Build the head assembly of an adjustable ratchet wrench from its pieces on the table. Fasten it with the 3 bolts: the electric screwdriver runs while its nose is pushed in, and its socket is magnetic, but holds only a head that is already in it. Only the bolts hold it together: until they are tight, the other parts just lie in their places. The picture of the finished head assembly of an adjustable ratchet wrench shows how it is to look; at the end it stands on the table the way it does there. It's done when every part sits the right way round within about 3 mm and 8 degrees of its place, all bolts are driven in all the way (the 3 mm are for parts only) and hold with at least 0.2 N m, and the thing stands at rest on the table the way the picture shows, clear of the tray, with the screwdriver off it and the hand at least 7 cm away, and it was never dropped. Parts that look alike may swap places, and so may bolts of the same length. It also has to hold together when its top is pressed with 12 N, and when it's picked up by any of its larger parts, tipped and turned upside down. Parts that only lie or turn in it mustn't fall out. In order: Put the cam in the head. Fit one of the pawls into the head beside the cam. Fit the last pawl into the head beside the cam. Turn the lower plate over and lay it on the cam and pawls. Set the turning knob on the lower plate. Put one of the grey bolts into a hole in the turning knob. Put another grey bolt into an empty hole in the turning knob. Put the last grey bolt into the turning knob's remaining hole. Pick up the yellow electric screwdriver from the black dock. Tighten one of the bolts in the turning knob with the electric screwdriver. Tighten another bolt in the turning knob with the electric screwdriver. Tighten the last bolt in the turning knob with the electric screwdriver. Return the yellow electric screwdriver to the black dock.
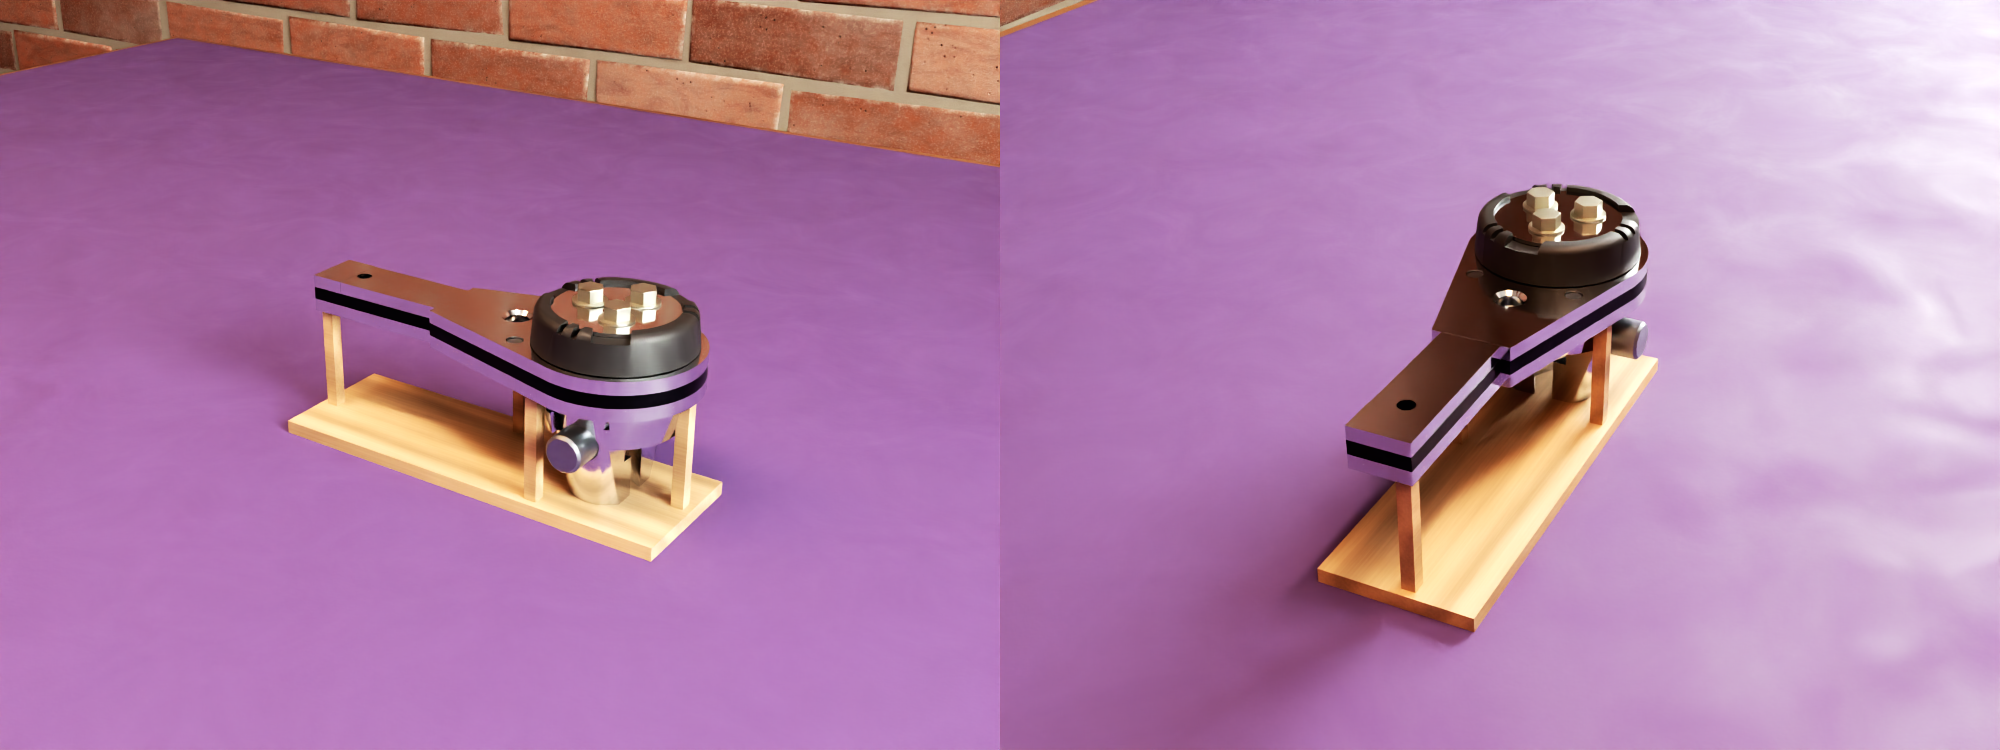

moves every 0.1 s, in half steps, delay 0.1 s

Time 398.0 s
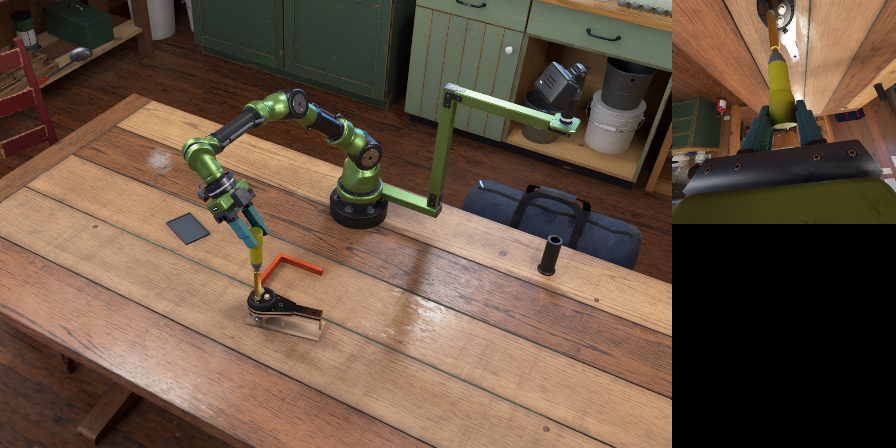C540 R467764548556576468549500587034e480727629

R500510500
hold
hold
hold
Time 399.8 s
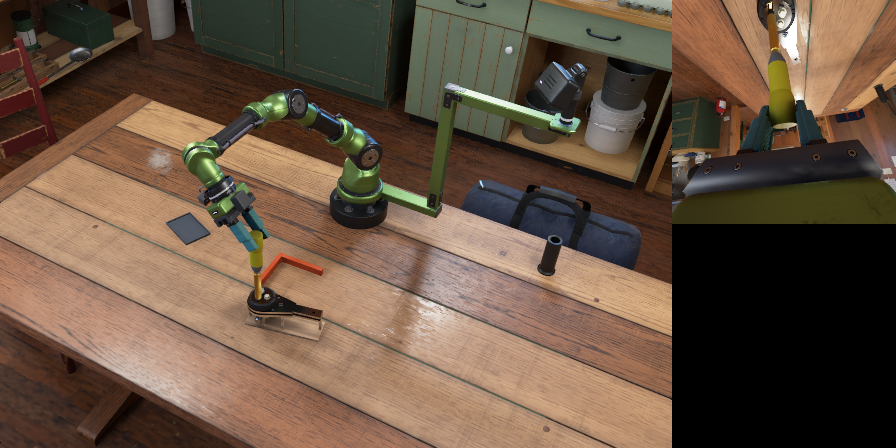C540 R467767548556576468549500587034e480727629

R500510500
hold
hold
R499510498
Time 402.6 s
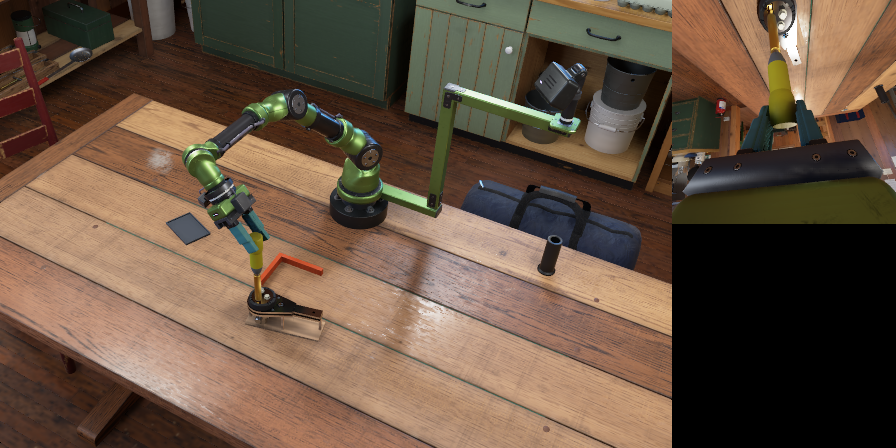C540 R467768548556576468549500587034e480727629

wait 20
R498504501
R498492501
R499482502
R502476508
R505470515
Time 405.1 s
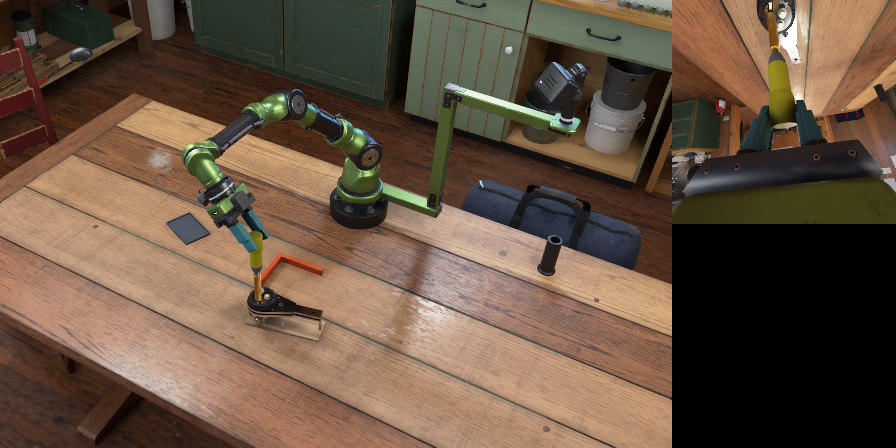C540 R467766548556576468549500587034e480726630

R506482521
R506494521
R505502515
R502508508
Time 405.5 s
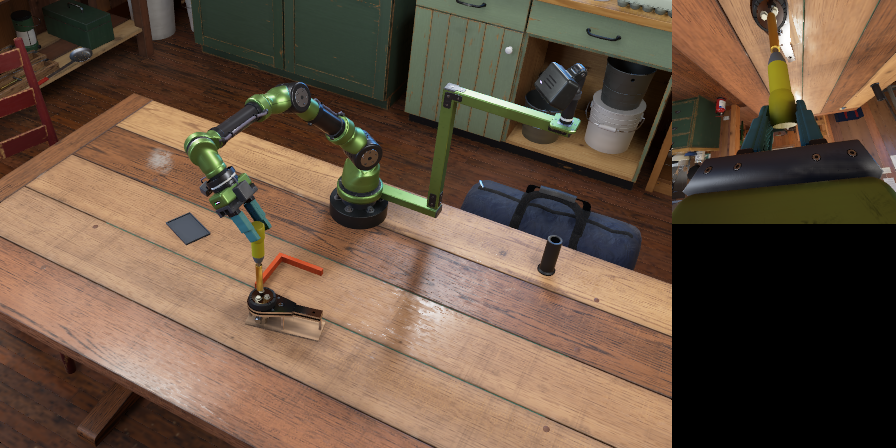C540 R468763552556576468549500587034e482723633

R501508502
R500506500
R500506500
R501508502
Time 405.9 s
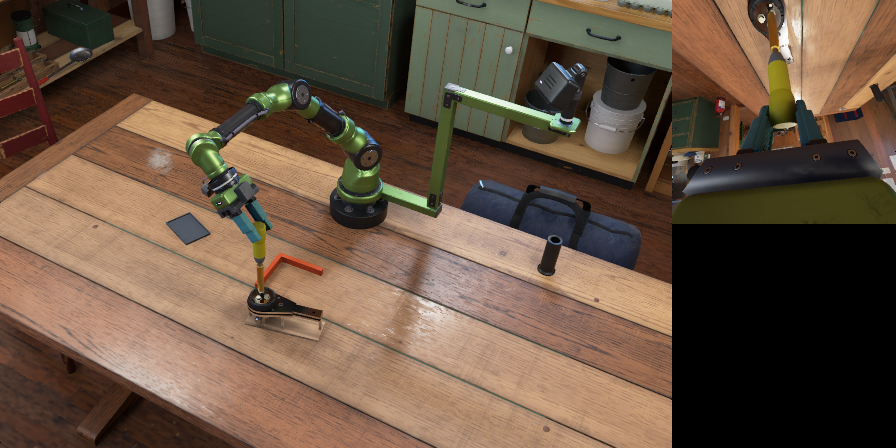C540 R469764553556576468549500587034e482723634

R501510502
R500510500
hold
hold
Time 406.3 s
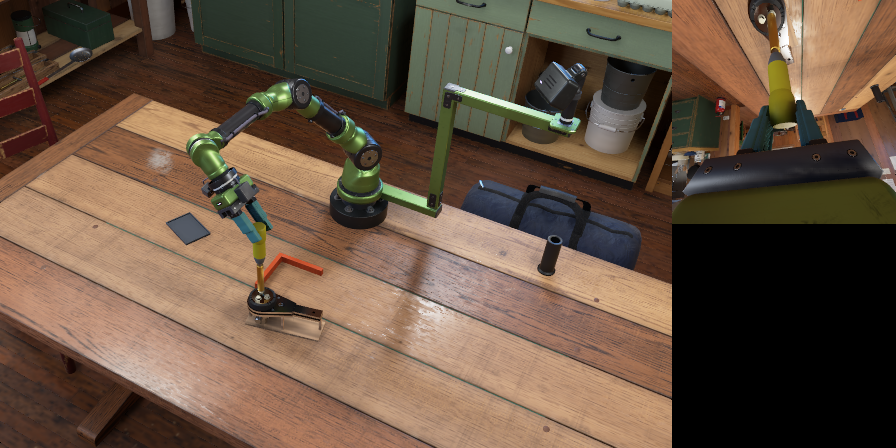C540 R469765553556577468549501587034e482722634

R501508502
hold
hold
R496506499
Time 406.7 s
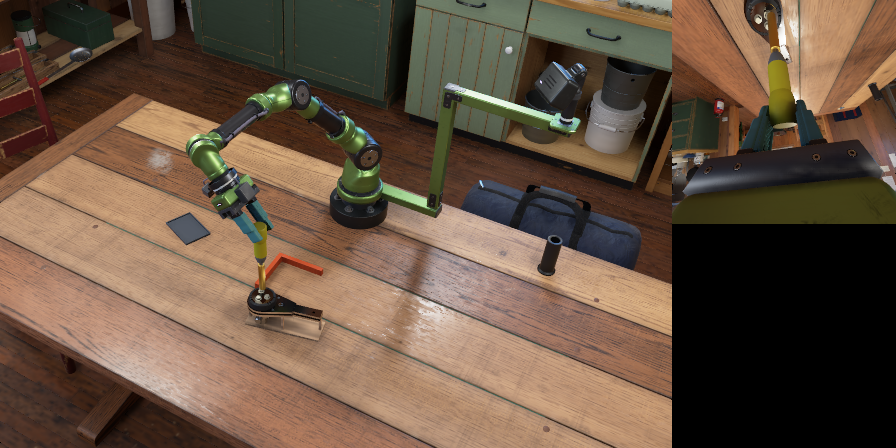C540 R469765553557575468549500587034e482723634

R498502501
R500500500
R501500498
R500500500
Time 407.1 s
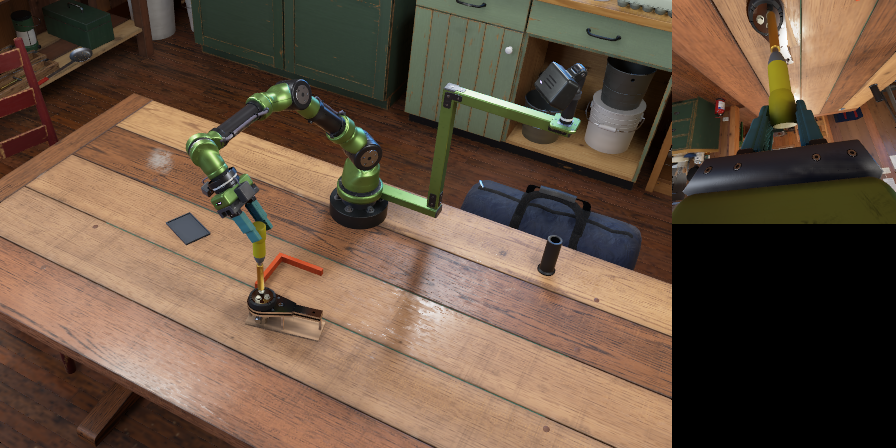C540 R469764553556576469549499587034e482723634

hold
R500502500
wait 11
R499506498
R501508498
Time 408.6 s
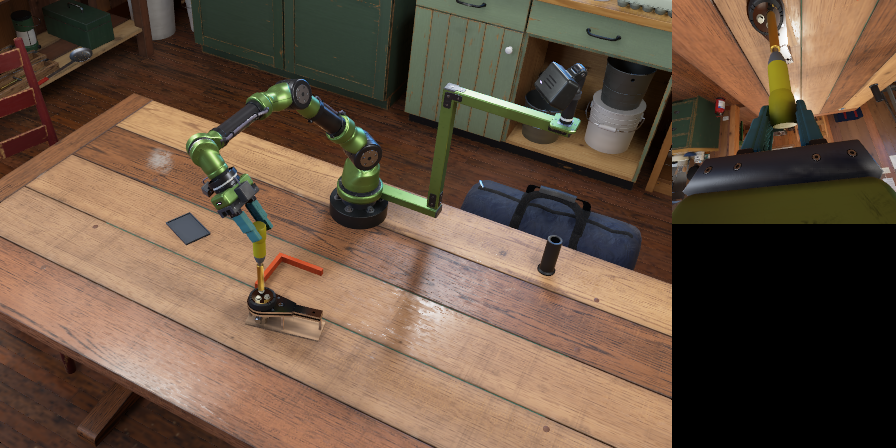C540 R469764553556576468549500587034e482723634

R501510498
R500510500
hold
R498508501
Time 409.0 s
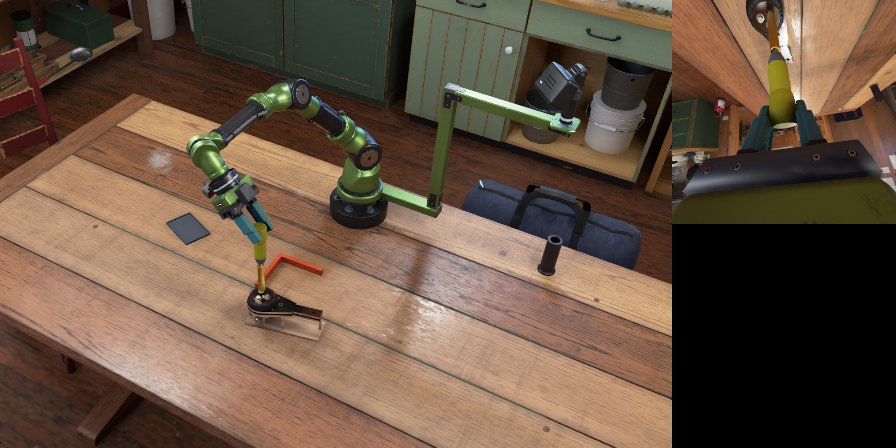C540 R469765553556576468549500587034e482723634

hold
hold
hold
hold
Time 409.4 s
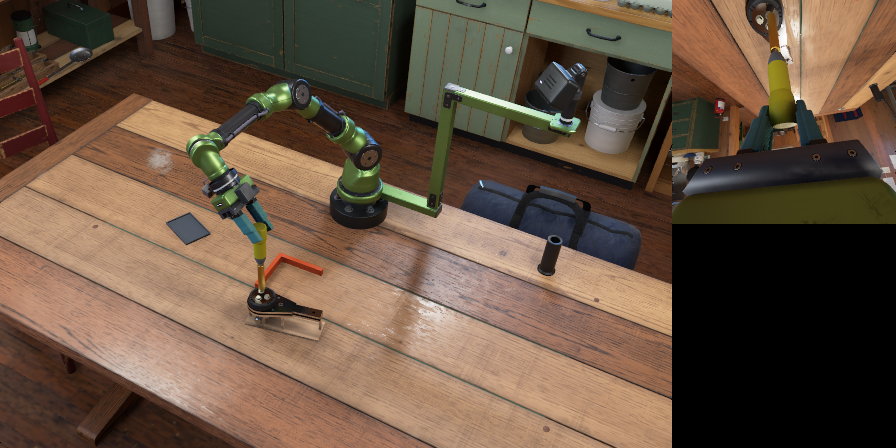C540 R469765553557576469549499587034e482723634

hold
hold
hold
hold
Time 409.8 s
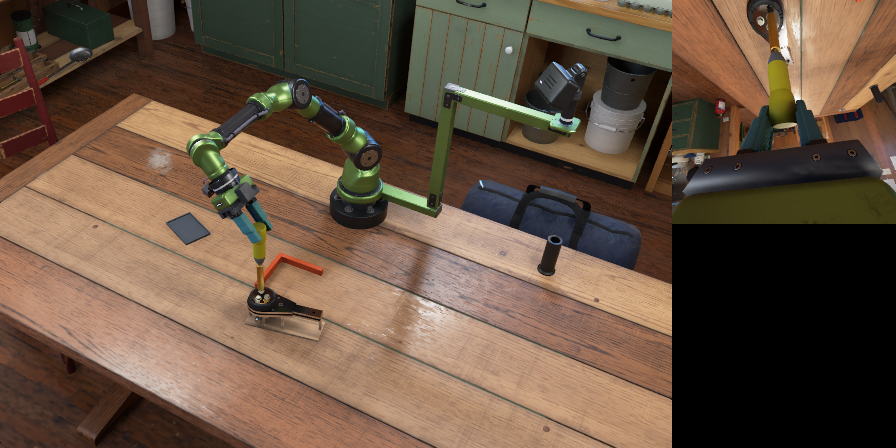C540 R469765553557576469549499587034e482723634

hold
hold
hold
hold
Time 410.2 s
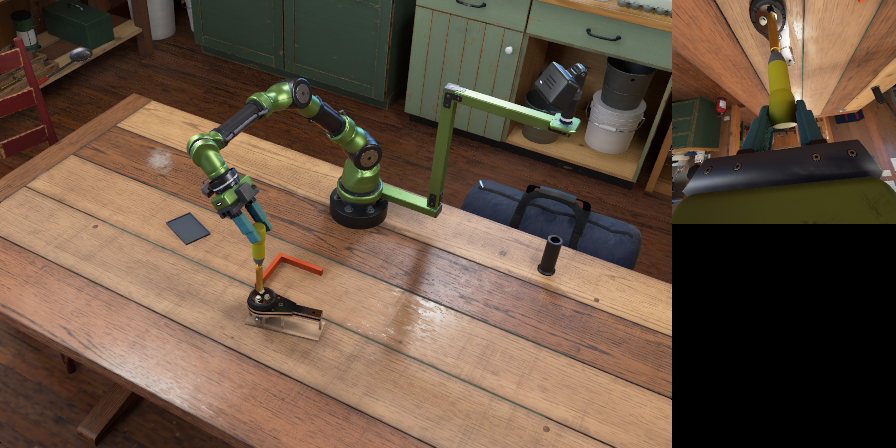C540 R469765553556577469549500587034e482722634

hold
hold
hold
hold
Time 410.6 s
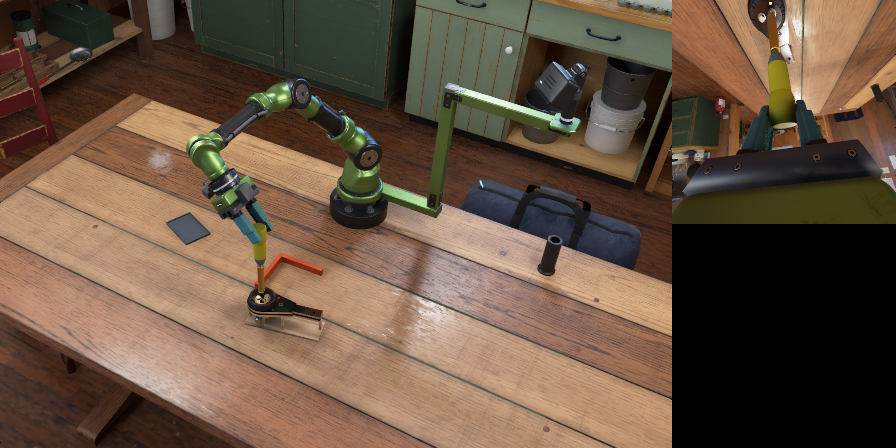C540 R469765553556576467549501587034e482722634

hold
hold
hold
hold
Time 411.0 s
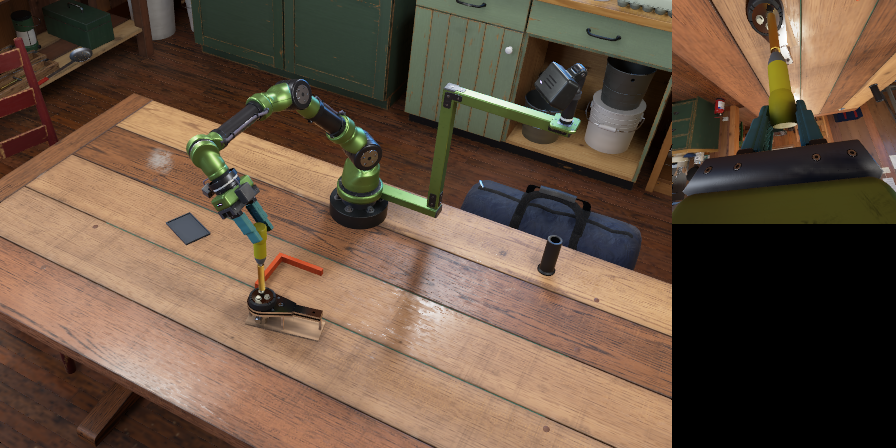C540 R469765553557576468549500587034e482723634

hold
hold
hold
hold
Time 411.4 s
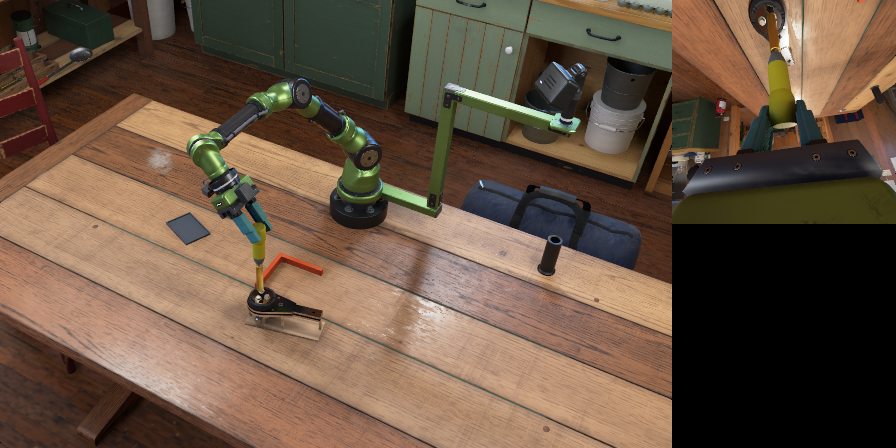C540 R469765553555577469549500587034e482722634

hold
hold
hold
hold
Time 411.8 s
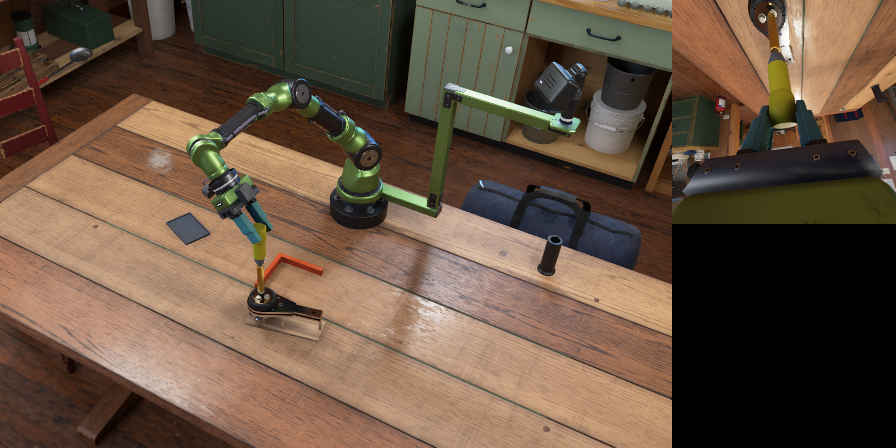C540 R469765553555577468549501587034e482722634

R504504499
R501500498
R499498498
R498500501
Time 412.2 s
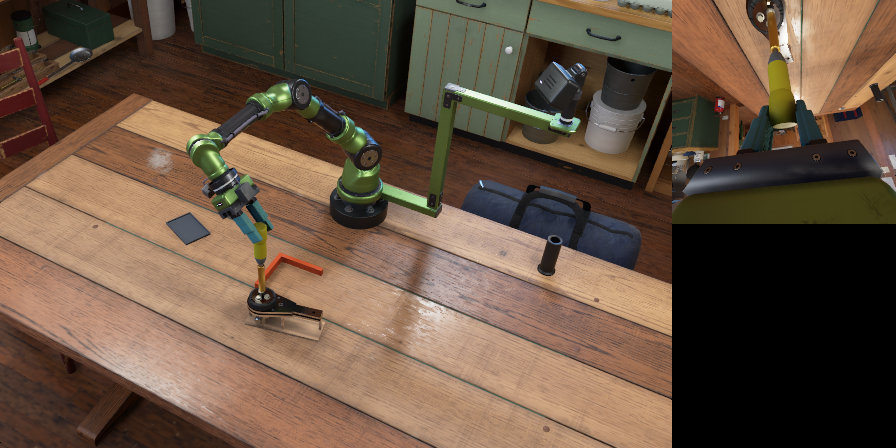C540 R469764553556576468549500587034e482723634

R500500500
hold
R498500499
hold
R499500498
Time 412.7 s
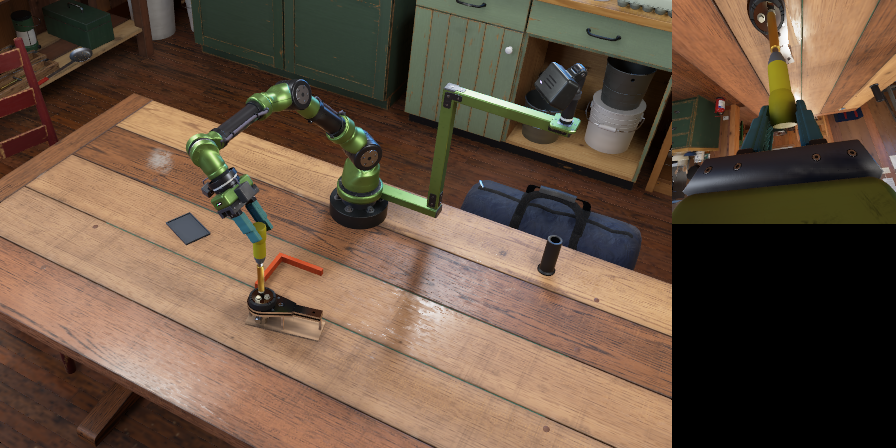C540 R469764552557576468549500587034e482723634

hold
hold
R502502499
R502502501
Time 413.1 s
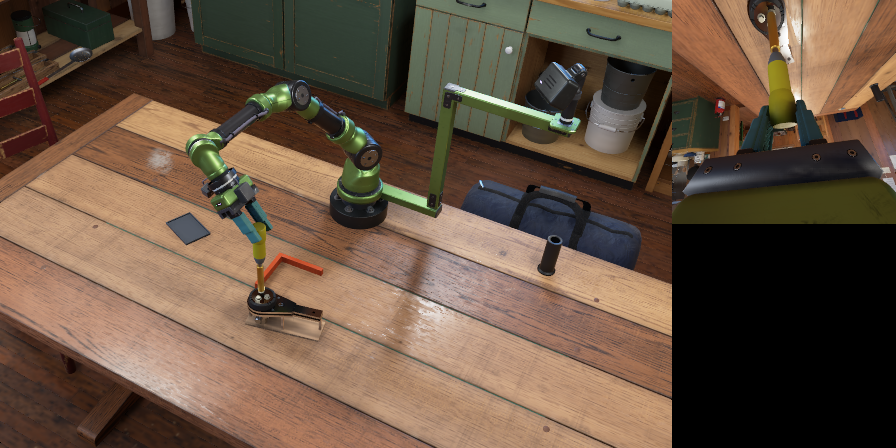C540 R469764552556576469549500587034e482723633

R501502502
R499502502
R497504503
R498504501
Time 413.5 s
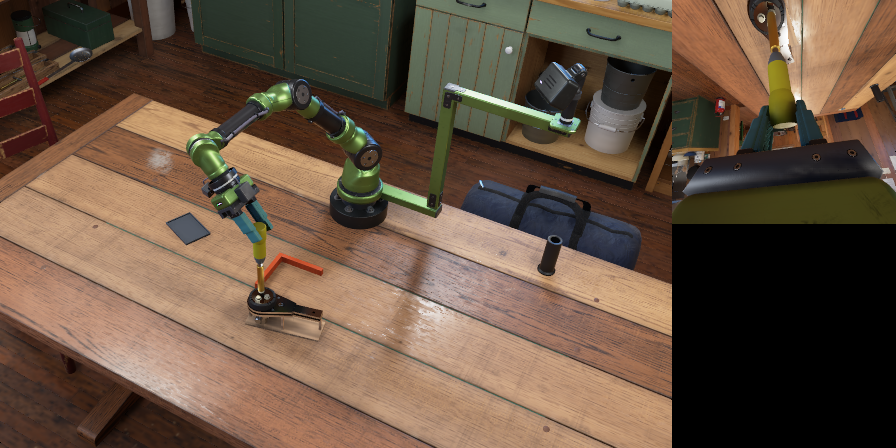C540 R469764553556576468549500587034e482723634

hold
R500504500
hold
R500506500
R500508500
